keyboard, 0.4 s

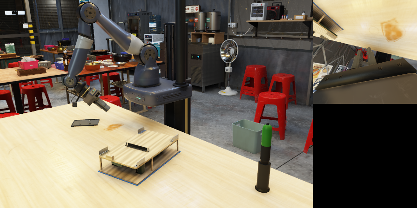R -266 440 1399, 74 67 -1, -48 54 69, 17. Base. Camera 1332, -1 29 96, 100 3 0

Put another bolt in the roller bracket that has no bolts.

> a66 r6 w59 i18 e13 l8
